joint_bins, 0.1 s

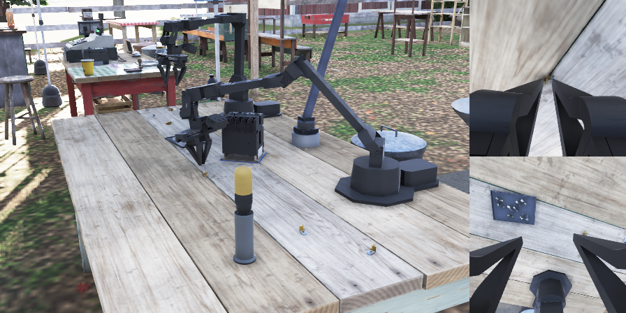R joints 20 -3 97 -1 85 0, 388 -351 210, 4 0 -100, 35 -94 1, 66. L joints 42 44 57 -3 88 -18, 444 132 42, -9 15 -99, -87 -48 1, 11. Camera 897 1484 525, -36 -88 -31, -92 39 -2

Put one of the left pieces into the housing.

128 128 128 128 128 128 255 128 129 127 128 129 129 44
